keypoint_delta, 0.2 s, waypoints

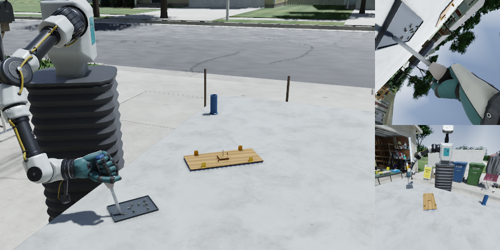R -217 527 982, 77 -10 -63, 63 0 77, 0, tips 36 63 103, 20 36 70, 6 34 70, -9 31 64, -22 30 63. Base. Camera 692, 0 35 94, 100 1 0

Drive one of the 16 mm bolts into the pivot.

R504500508482500484485500481t499502499i501510486m500511492r498513491l501509483 B500499500
